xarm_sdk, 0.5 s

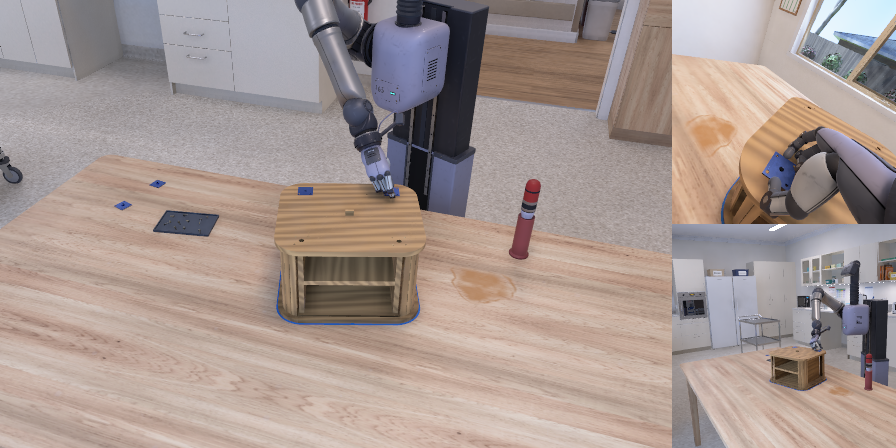R 369 227 184, -27 30 -92, 73 68 1, 18, tips 14 19 91, 14 60 91, 5 38 53, -8 36 47. Base. Camera 1344 953 912, -61 -56 -56, -68 73 1
arm.set_servo_cartesian([369.0, 226.8, 184.4, 179.5, -23.5, 133.0])
arm.set_gripper_position(185)
arm.move_thumb(13.8, 18.7, 90.6)
arm.move_index(14.5, 60.0, 91.4)
arm.move_middle(5.4, 37.7, 52.9)
arm.move_ring(-8.4, 35.9, 46.7)
base.move(0.0, 0.0, 0.0)

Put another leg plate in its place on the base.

arm.set_servo_cartesian([369.4, 226.5, 183.6, 179.5, -23.5, 133.0])
arm.set_gripper_position(198)
arm.move_thumb(14.0, 17.2, 90.6)
arm.move_index(14.4, 61.5, 91.4)
arm.move_middle(5.4, 37.7, 52.8)
arm.move_ring(-8.4, 35.9, 46.6)
base.move(-0.1, -0.1, 0.0)
